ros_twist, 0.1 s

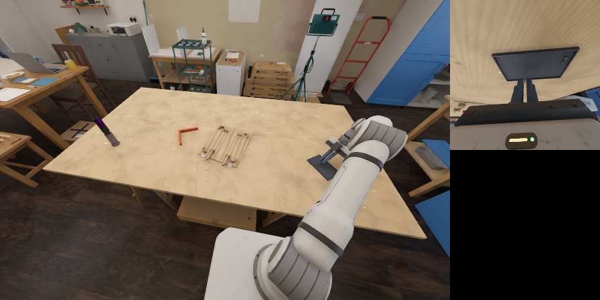R 588 -263 40, -32 48 -82, -82 -57 -1, 6. Base. Head 10 48. Camera 1 164 675, 66 12 -74, 18 -98 0

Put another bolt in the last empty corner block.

twist: {linear: {x: 0.067, y: 0.213, z: 0.013}, angular: {x: -0.48, y: -0.43, z: 0.08}}
gripper: {position: 0.000}
cmd_vel: {linear: {x: 0.000, y: 0.000}, angular: {z: 0.00}}
head: {pan: 0.00, tilt: 0.00}
